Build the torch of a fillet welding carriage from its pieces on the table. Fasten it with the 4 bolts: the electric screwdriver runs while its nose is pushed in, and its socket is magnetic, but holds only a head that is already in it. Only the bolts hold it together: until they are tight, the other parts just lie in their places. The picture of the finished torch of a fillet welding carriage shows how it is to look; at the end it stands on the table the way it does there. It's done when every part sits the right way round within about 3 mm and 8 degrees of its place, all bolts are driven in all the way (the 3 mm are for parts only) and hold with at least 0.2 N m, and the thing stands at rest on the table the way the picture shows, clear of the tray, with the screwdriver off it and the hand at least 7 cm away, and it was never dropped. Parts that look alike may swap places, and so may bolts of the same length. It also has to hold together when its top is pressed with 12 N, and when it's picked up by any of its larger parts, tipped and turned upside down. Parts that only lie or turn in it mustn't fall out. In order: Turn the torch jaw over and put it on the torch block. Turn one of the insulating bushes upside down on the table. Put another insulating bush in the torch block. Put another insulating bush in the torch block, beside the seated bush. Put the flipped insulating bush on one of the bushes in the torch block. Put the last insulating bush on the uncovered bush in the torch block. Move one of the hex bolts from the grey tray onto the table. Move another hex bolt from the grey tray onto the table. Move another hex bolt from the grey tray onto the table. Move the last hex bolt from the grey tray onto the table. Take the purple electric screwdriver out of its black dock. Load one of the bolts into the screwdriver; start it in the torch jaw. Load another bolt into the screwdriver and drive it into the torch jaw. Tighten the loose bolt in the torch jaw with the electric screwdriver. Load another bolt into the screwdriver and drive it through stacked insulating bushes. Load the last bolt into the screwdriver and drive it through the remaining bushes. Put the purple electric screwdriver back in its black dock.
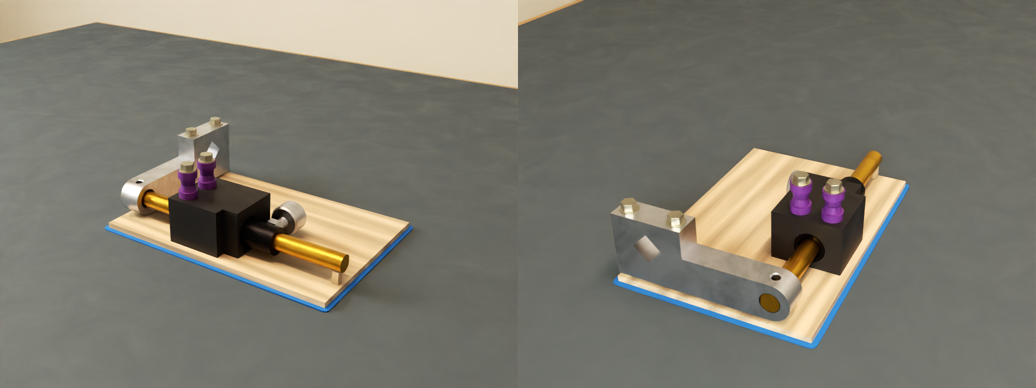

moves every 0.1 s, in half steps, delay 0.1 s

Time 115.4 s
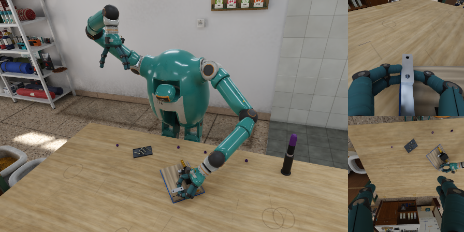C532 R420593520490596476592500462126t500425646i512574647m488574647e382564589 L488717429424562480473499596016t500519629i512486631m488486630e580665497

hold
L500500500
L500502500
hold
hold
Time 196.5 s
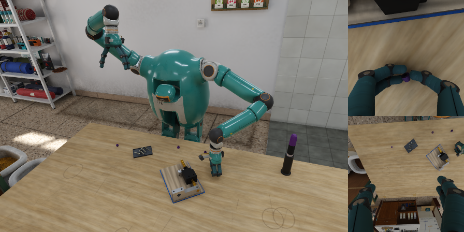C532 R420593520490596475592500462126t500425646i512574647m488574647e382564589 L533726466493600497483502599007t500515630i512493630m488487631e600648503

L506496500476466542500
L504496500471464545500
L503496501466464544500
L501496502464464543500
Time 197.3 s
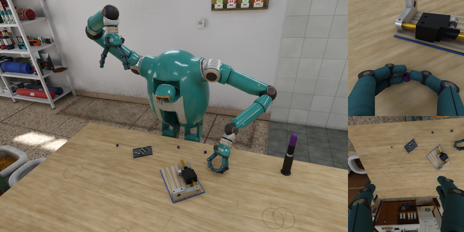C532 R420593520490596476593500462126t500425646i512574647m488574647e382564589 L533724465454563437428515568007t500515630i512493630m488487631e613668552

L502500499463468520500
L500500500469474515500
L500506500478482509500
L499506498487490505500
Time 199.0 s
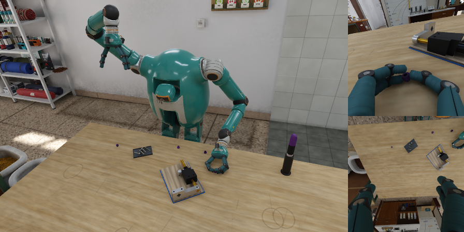C532 R420593521490596475592500462126t500425646i512574647m488574647e383564590 L534725464464534413412519544007t500515630i512493630m488487631e591689578

L500506500
L500506500
L500500500i500501500
hold
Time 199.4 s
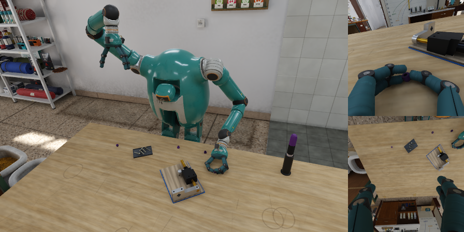C532 R420593521490596475592500462126t500425646i512574647m488574647e383564590 L534725464464534413412519544007t500515630i512493630m488487631e591689578

hold
hold
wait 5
Lt500499500m500501500
Lt500501500m500499500
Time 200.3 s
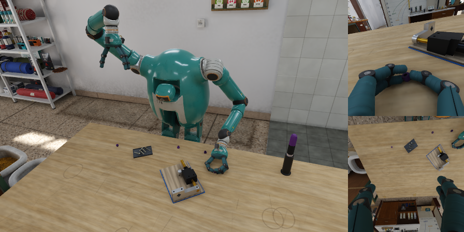C532 R420593521490596475592500462126t500425646i512574647m488574647e383564590 L534725464464535413412519544007t500515630i512494630m488487631e591689578

Lt500502500i500498500m500498500
Lt500503500i500496500m500497500
Lt500504500i500495500m500496500
Lt500508500i500487500m500491500
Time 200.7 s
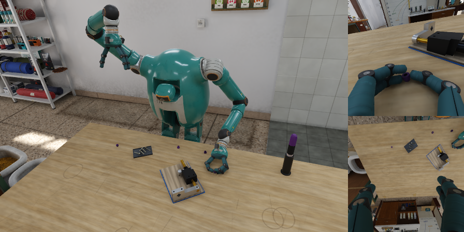C532 R420593521490596475592500462126t500425646i512574647m488574647e383564590 L534725464464535413412519544010t500517630i512493630m488486631e591689578

Lt500505500i500488501m500494500
hold
hold
Li500498500
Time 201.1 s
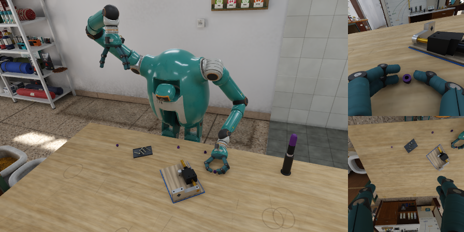C532 R420593521490596475592500462126t500425646i512574647m488574647e383564590 L534725464464535413412519544026t500523630i512480630m488479631e591689578

hold
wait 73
L501498502
L503488503
L503478507
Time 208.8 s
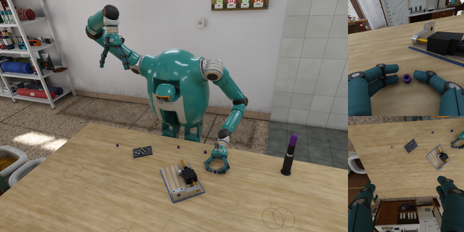C532 R420593520490596475592500462126t500425646i512574647m488574647e383564590 L534725464464535413412519544027t500523630i512479630m488479631e591689578

L499474513502506499500
L492476523507514497500
L481486532514526492500
L469494539521538487500
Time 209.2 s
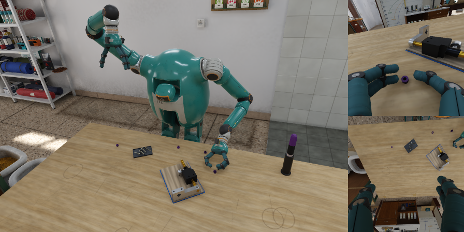C532 R420593521490596475592500462126t500425646i512574647m488574647e383564590 L533720468458538418416519551027t500523630i512479630m488479631e598684577

L459496543525548481500
L453496548525552477500
L451498555524554475500
L452498557523556471500
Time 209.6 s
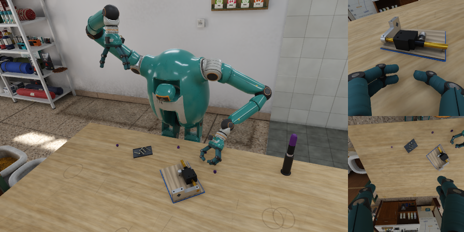C532 R420593520490596475592500462126t500425646i512574647m488574647e383564590 L521719481440561449447518583027t500523630i512479630m488479631e618657545

L455498553519556468500
L454498551517554467500e470448385
L453498554511554465500
L448498558509556464500
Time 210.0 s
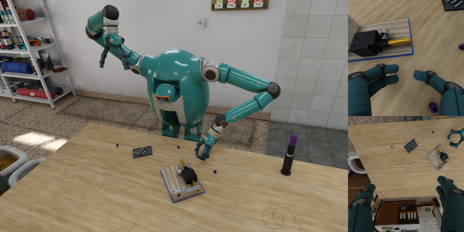C532 R420593520490596476592500462126t500425646i512574647m488574647e383564590 L513720492442578478484515597027t500523630i512479630m488479631e615645524

L448498556505556465500
L448500556503556464500
L448500556498556464500
L447498555494556466500
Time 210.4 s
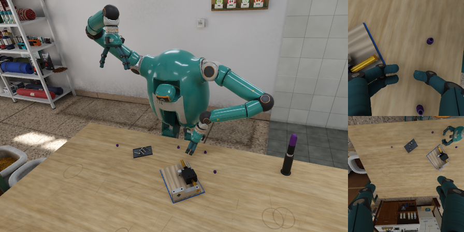C532 R420593520490596475592500462126t500425646i512574647m488574647e383564589 L501720507464593502534511593027t500523630i512479630m488479631e595655503

L448500556490554465500
L449500556486552467500
L454500551484546472500e364528455
L464500543486538478500
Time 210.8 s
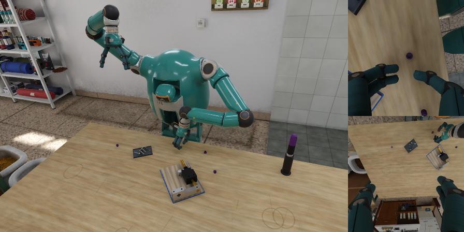C532 R420593520490596476592500462126t500425646i512574647m488574647e383564589 L491720518486599503567507574027t500523630i512479630m488479631e574664492

L475506530489526485500
L486514519494516492500
L494516507
L499514503
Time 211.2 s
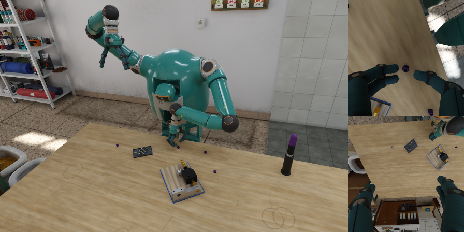C532 R420593520490596476592500462126t500425646i512574647m488574647e383564590 L487722523497600498579504561027t500523630i512479630m488479631e554667489

L501508502500500500500
hold
hold
hold
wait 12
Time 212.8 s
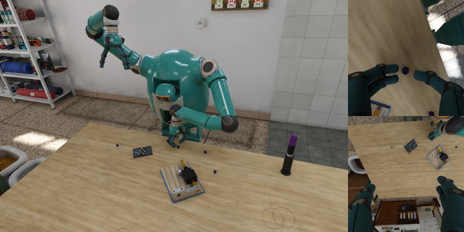C532 R420593521490596475592500462126t500425646i512574647m488574647e383564590 L487723523497600498579504561027t500523630i512479630m488479631e555668489

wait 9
L500502500
L498504501
L498506501
L497510499
L499514498
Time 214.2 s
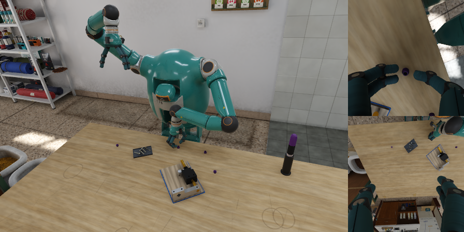C532 R420593521490596475592500462126t500425646i512574647m488574647e383564590 L487724523497600498579504561027t500523630i512479630m488479631e554668489

L500514500
L500512500
L500508500
L500504500
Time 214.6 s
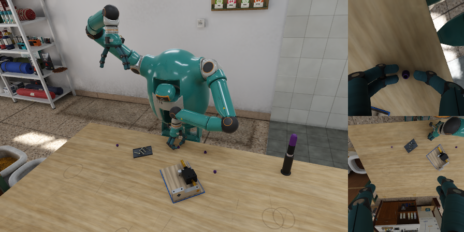C532 R420593521490596475592500462126t500425646i512574647m488574647e383564590 L487727523497600498579504561027t500523630i512479630m488479631e555669490

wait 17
Lt500498499i500501500m500501500
Lt500494499i500505500m500505500
hold
Lt500496500i500505500m500505500
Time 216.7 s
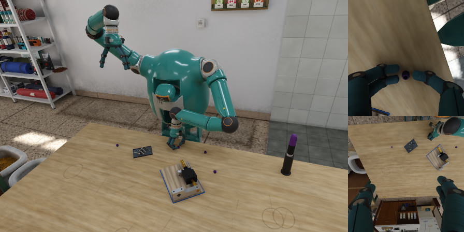C532 R420593521490596475592500462126t500425646i512574647m488574647e383564590 L487727523497600498579504561021t500519629i512481630m488481631e555669490

Lt500498500i500505500m500505500
Lt500498500i500505500m500505500
Lt500497500i500505500m500505500
Lt500497500i500505500m500505500
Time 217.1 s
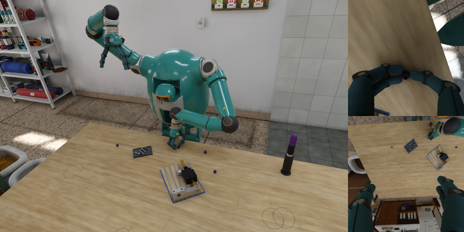C532 R420593521490596475592500462126t500425646i512574647m488574647e383564590 L487727523497600498579504561012t500516629i512487630m488487631e555669490

Lt500496500i500505500m500505500
Lt500501500i500505500m500501499
Li500505500
Lt500498499i500500499m500503498
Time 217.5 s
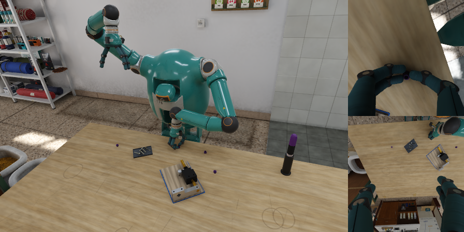C532 R420593521490596475592500462126t500425646i512574647m488574647e383564590 L487727523497600498579504561008t500516630i512493631m488489631e555669490

Lt500496498i500500499
Lm500503499
Lm500504498
Lt500497499
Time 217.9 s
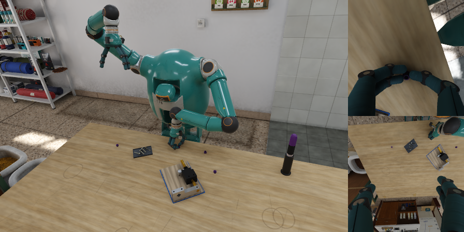C532 R420593521490596475592500462126t500425646i512574647m488574647e383564590 L487727523497600498579504561007t500515630i512493630m488488631e555670490

hold
hold
hold
hold
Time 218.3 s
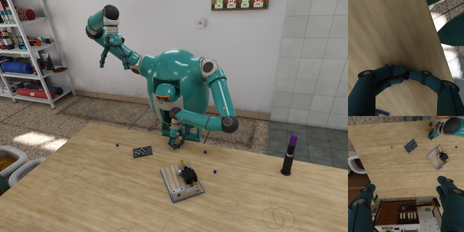C532 R420593521490596475592500462126t500425646i512574647m488574647e383564590 L487727523497600498579504561007t500515630i512493630m488488631e555669490

hold
hold
hold
hold
hold
Lt500498499
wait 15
Lm500505497
hold
hold
hold
